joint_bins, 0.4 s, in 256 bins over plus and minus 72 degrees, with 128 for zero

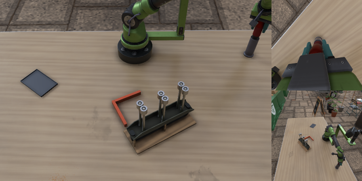R joints -63 44 33 68 -165 -75 142, 13 556 159, -28 17 -94, 53 85 0, 38. Camera 1025 34 956, -63 -2 -78, -1 100 -2

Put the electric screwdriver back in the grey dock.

128 128 128 128 128 128 128 153
